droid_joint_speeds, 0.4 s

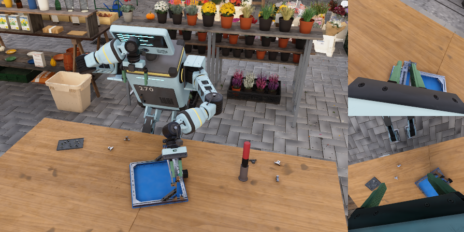R joints 143 11 -66 99 -62 113 -82, 365 -11 382, 0 -1 -100, 0 100 -1, 110. L joints 117 35 -89 70 46 -68 -110, 766 331 144, 64 31 -70, 43 -90 0, 23. Torso joints 352. Base. Camera 1898 658 1190, -81 -24 -53, -28 96 -2

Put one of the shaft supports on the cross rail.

[0.00, 0.00, 0.00, 0.00, 0.00, 0.00, 0.00, 0.00, 0.09, 0.02, 0.06, 0.19, 0.06, -0.20, 0.04, 0.74, 0.000, 0.000, 0.000, 0.000]
